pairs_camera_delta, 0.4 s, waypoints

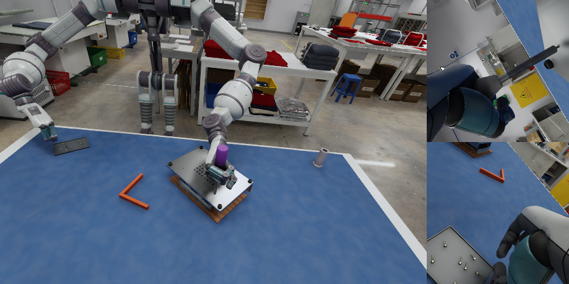R -741 -14 944, -10 79 60, 74 46 -49, 1, tips 24 43 133, 27 73 135, 9 54 92. L 77 125 647, 71 55 -45, 69 -39 61, 0, tips 48 -74 130, 29 -47 86, 7 -46 84. Base. Camera 1461, 10 -80 -60

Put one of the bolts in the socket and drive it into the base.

R: position x=+0 y=-1 z=+0 grip=+1 thumb thumb_x=+0 thumb_y=+0 thumb_z=+0 index index_x=+0 index_y=+0 index_z=+0 middle middle_x=+0 middle_y=+0 middle_z=-1 | L: position x=-1 y=+0 z=-1 rotation rx=+0.2 ry=-0.2 rz=+0.3 thumb thumb_x=-2 thumb_y=-4 thumb_z=-2 index index_x=+1 index_y=-9 index_z=-16 middle middle_x=+0 middle_y=-11 middle_z=-12 | base forward=+0 left=+0 turn_left=+0.0
